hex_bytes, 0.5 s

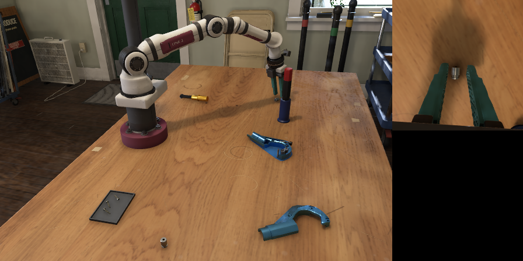R 335 545 1266, 19 97 13, 60 -1 -80, 27. Camera 581, -2 49 87, 100 5 0

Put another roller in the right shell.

7AC7E388C8027EB7C7A95
